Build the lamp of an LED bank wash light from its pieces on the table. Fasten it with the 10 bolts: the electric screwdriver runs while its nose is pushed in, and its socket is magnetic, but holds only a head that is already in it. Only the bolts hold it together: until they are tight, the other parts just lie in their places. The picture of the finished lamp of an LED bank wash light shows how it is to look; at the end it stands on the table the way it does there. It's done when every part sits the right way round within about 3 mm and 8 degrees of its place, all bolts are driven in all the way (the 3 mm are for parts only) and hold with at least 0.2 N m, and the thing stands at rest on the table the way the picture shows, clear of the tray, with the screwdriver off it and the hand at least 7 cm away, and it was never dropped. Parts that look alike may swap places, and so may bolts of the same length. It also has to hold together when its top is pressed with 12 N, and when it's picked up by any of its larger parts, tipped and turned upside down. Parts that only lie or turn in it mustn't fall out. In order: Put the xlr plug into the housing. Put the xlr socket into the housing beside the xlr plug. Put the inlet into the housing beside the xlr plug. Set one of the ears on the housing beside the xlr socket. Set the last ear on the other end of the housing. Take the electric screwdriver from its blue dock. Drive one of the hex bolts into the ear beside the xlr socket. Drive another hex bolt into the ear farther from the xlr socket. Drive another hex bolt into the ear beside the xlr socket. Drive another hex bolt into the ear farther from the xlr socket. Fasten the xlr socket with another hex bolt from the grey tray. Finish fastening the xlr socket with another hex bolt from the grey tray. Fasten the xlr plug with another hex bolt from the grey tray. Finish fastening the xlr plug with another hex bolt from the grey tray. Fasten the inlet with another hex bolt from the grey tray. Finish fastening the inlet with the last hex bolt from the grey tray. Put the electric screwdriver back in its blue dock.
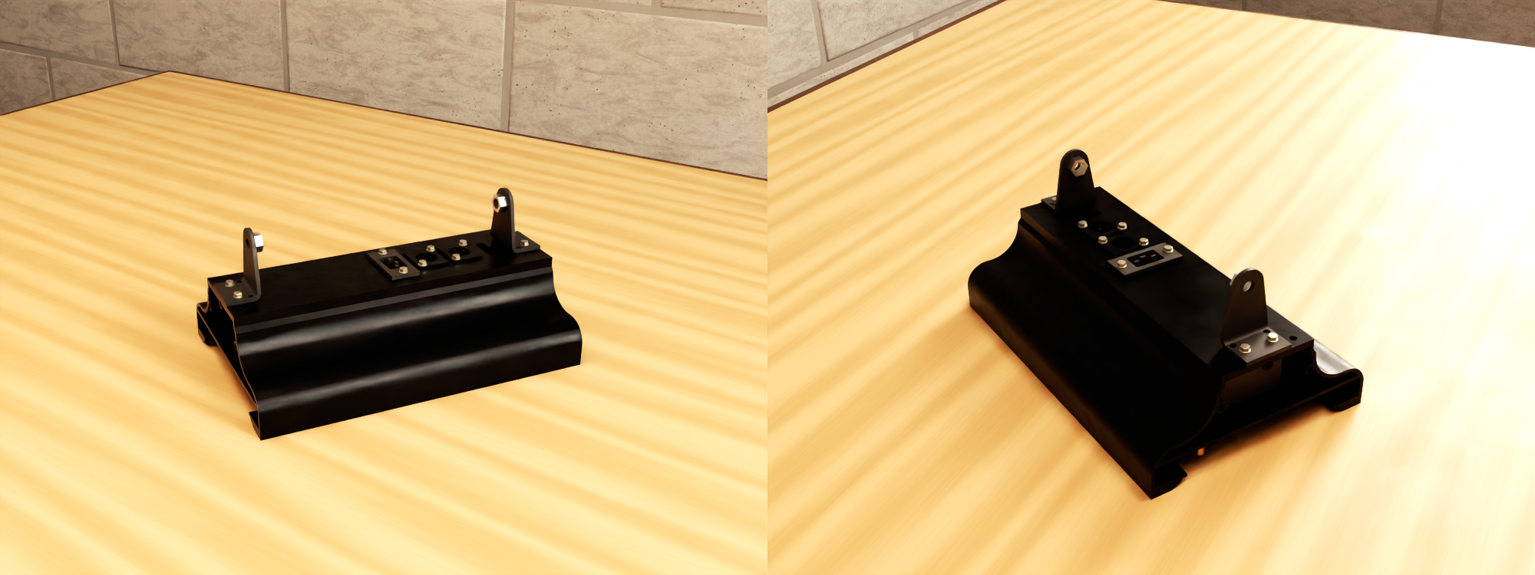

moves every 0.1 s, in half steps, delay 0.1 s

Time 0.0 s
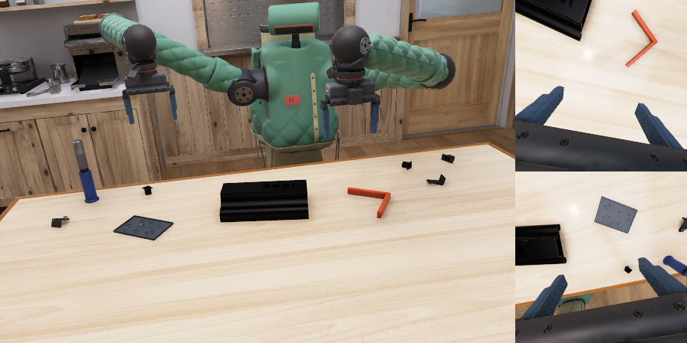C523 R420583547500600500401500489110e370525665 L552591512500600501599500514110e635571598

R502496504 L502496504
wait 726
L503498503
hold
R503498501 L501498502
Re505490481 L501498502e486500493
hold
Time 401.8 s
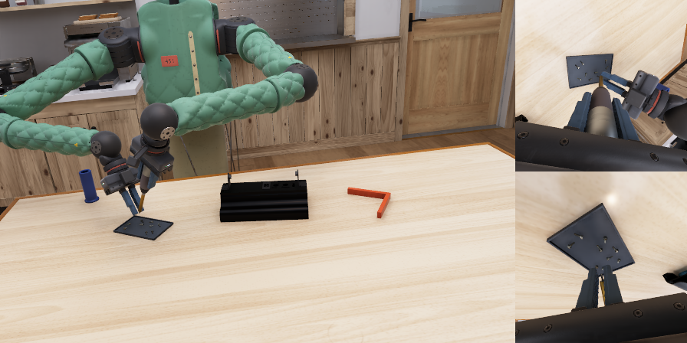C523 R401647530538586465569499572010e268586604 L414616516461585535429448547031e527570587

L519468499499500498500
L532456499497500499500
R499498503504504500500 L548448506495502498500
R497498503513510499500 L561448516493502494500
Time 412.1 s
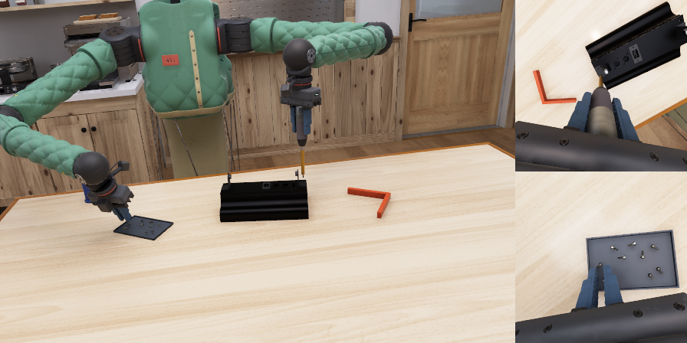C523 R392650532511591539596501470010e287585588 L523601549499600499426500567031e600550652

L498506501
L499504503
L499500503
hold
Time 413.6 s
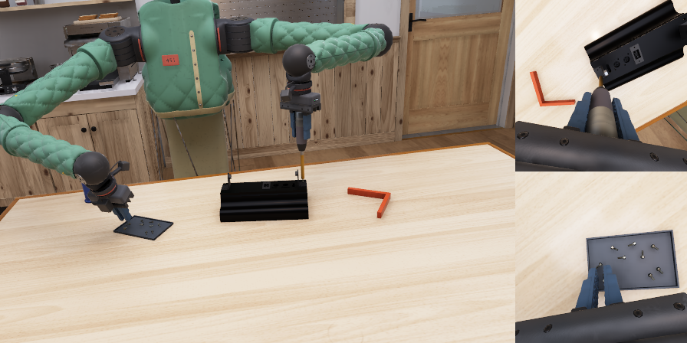C523 R392650532511591539596501470010e287585588 L522605549499600499426500567031e600551652

L500498504
L499498507
L496498506
L494498500
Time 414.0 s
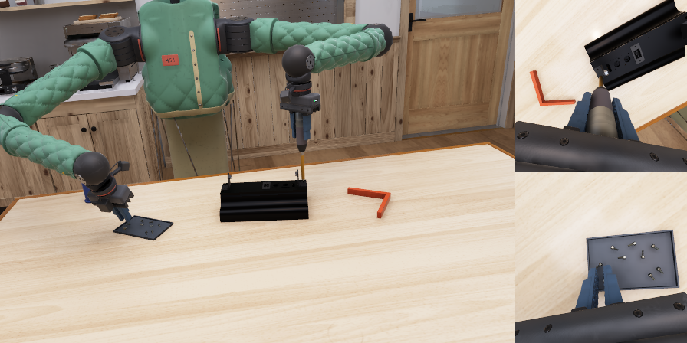C523 R392650532511591539596501470010e287585588 L522605549499600499426500567031e600551652

L495496498
L497496497
L502496499
L503494503
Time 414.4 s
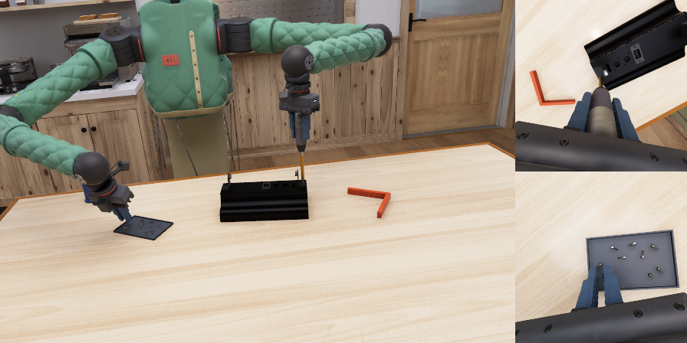C523 R392650531511591539596501470010e287585588 L522605549500600499426500567031e599551651

L500494506498500501500
L496496506
L495498504
L494498502
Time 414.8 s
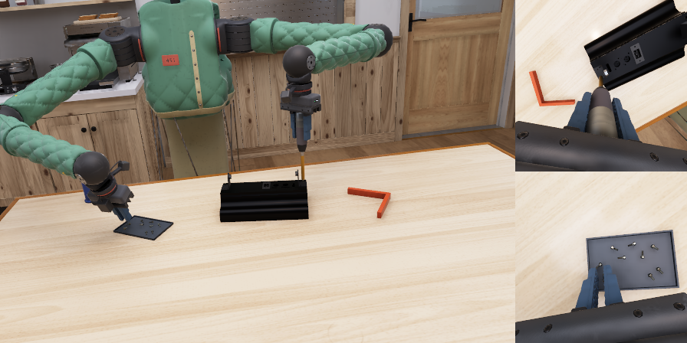C523 R392650532511591539596501470010e287585588 L523605549499600499426500567031e600551652

L496498500
hold
hold
hold
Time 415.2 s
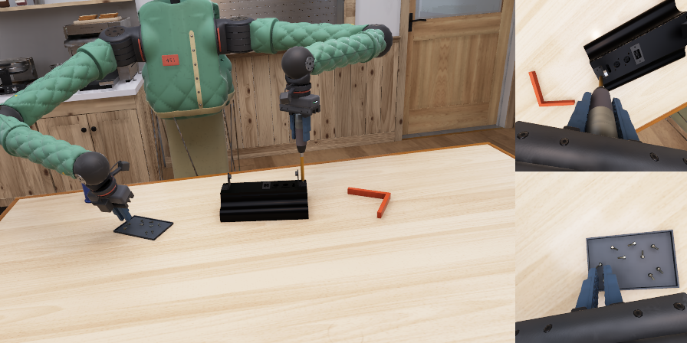C523 R392650532511591539596501470010e287585588 L522606549499600499426500567031e599552652

hold
Le486574487
hold
hold
hold
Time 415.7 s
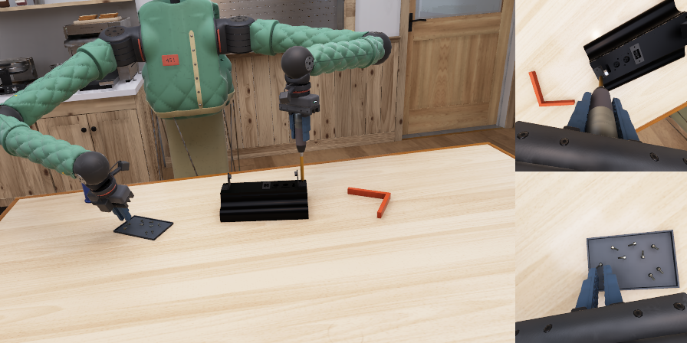C523 R392650532511591539595501470010e287585588 L522606549499600499426500567031e599559652

hold
hold
hold
L498498501
hold
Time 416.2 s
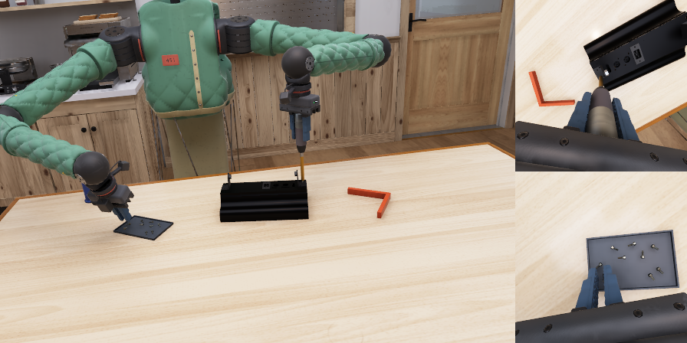C523 R392650532511591539596501470010e287585588 L522606549499600499426500567031e599560652

hold
hold
hold
hold
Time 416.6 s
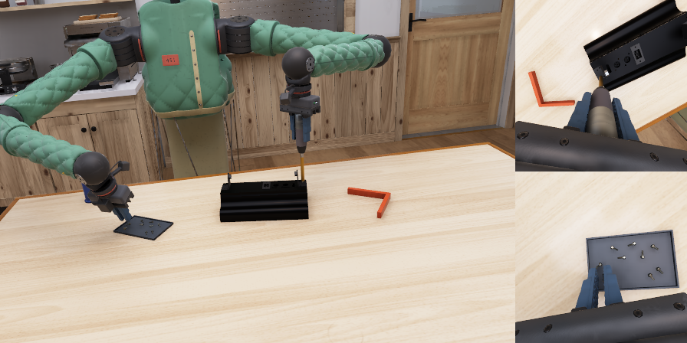C523 R392650532511591539596501470010e287585588 L522606549499600499426500567031e599560652

Le491522489
hold
hold
hold
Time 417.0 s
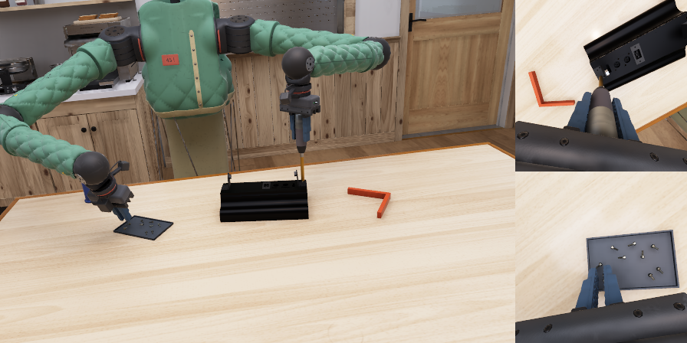C523 R392650532511591539596501470010e287585588 L522606549499600499426500567031e598563652

hold
L497500503
L497506503
L496512502
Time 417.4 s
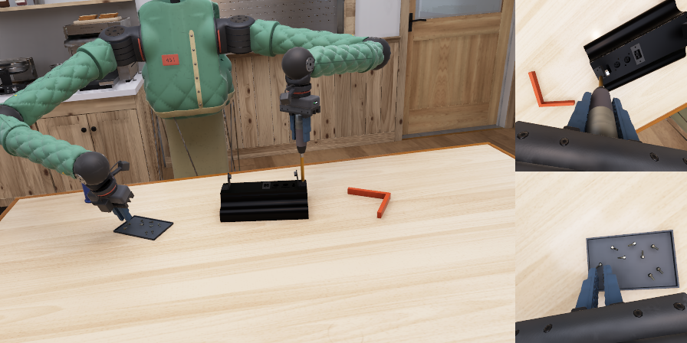C523 R392650532511591539596501470010e287585588 L522607549499600499426500567031e598563652

L498514501
L498508501
hold
hold
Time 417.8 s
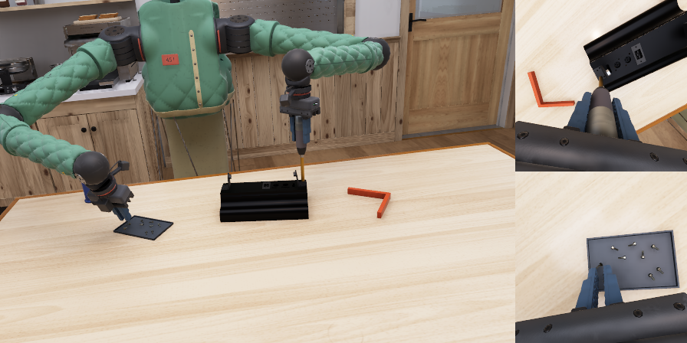C523 R392650532511591539596501470010e287585588 L522608549499600499426500567031e598563652

hold
hold
hold
hold
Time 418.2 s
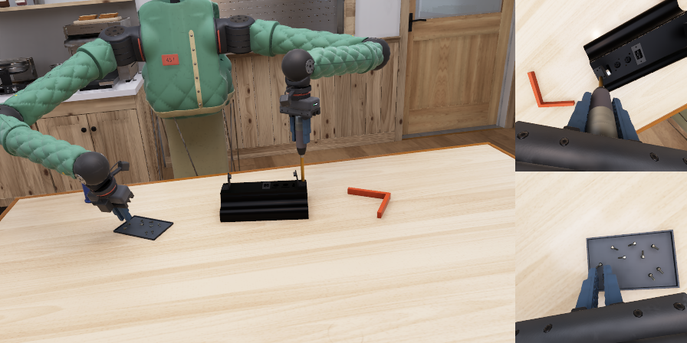C523 R392650532511591539596501470010e287585588 L522608549500600499426500567031e598563652

Le492526491
hold
hold
hold
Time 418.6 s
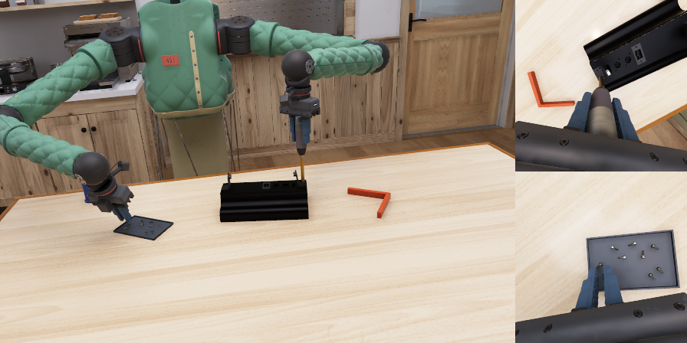C523 R392650532511591539595501470010e287585588 L522608549500600499426500567031e598565651

hold
hold
hold
hold
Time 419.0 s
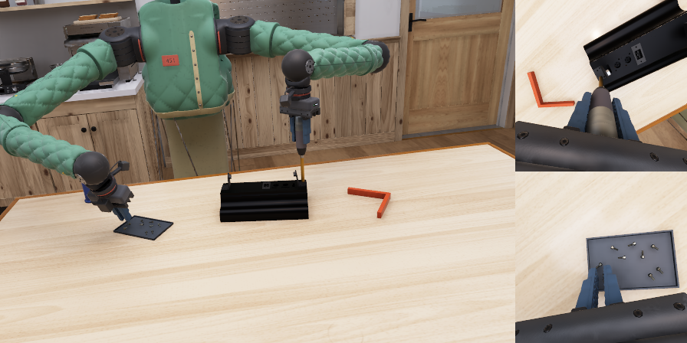C523 R392650532511591539596501470010e287585588 L522608549500600499426500567031e598565651

hold
L499506503
hold
hold
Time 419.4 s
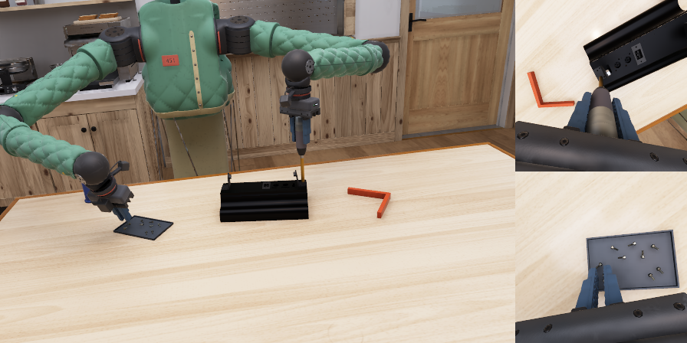C523 R392650532511591539596501470010e287585588 L522608549499600499426500567031e598565652

hold
L496506502
hold
hold
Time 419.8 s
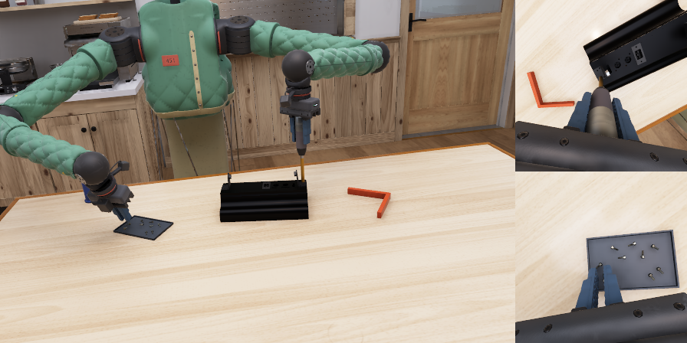C523 R392650532511591539596501470010e287585588 L522608549500600499426500567031e598565651

hold
L499506503
hold
hold
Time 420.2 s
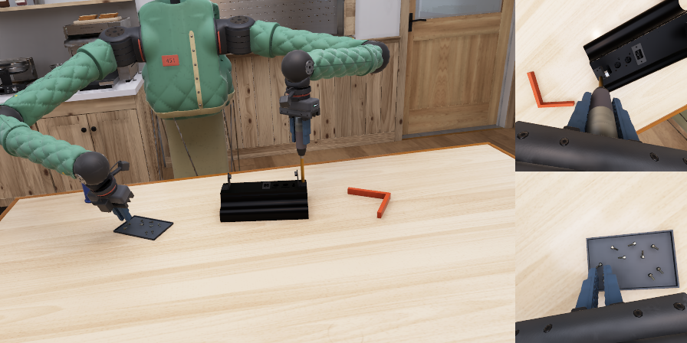C523 R392650532511591539596501470010e287585588 L522608549500600499426500567031e598566651

hold
hold
L498506501
hold
